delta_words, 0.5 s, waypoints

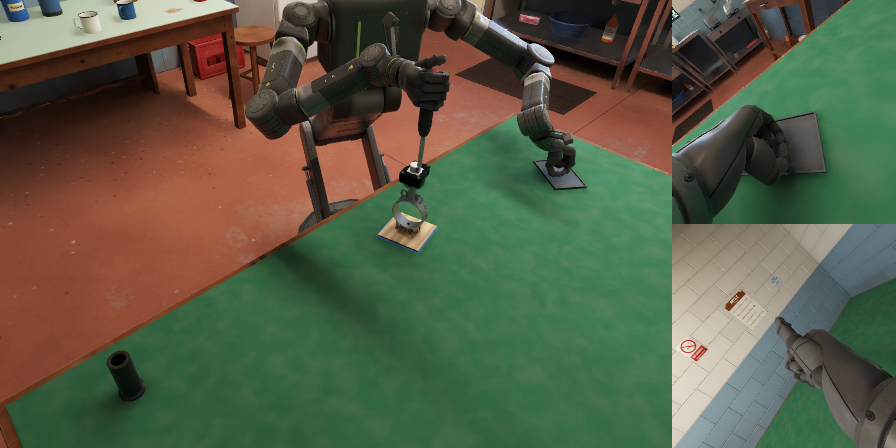R 251 414 938, 95 -4 -30, -30 -9 -95, 0, tips 66 95 80, 22 38 67, 5 35 63, -11 34 63, -29 46 73. L 657 831 1210, 11 98 -16, -90 3 -44, 0, tips 18 -41 105, 19 -54 107, 7 -44 68, -10 -41 61, -22 -40 55. Base. Camera 835, 0 64 77, 100 0 0

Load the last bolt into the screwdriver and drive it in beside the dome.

R up 1 tipaway 0t498501500i500502497m500503496r499503497l500500499 L right 2 down 1 away 8 ccw 16t500499499i500501499m500500500r500500500l500500500 B500500500
